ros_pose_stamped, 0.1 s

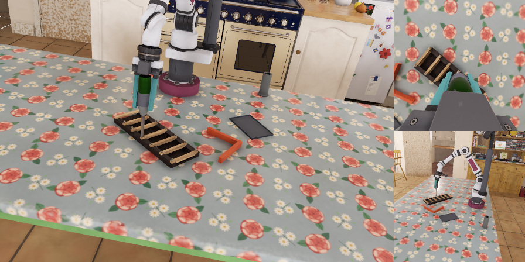R 458 -39 139, 22 -2 -98, -8 -100 0, 37. Camera 1395 191 644, -86 -6 -51, -13 98 12
pose: {position: {x: 0.4585, y: -0.0389, z: 0.1389}, orientation: {x: 0.993, y: -0.041, z: 0.111, w: 0.004}}
gripper: {position: 0.0370}

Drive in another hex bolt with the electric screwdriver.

pose: {position: {x: 0.4584, y: -0.0388, z: 0.1356}, orientation: {x: 0.993, y: -0.042, z: 0.112, w: 0.005}}
gripper: {position: 0.0004}
